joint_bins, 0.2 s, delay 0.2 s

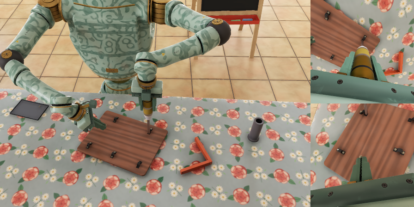R joints 86 23 -95 83 128 -66 137, 490 18 69, -21 57 -79, 94 34 -1, 2. L joints 113 48 -105 114 124 -97 94, 467 207 171, 1 0 -100, 1 100 0, 37. Torso joints 261. Base. Camera 1279 308 1012, -70 -6 -71, -8 100 -1

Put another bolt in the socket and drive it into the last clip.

122 124 128 120 125 130 122 1 128 128 128 128 128 128 128 62 128 128 128 128
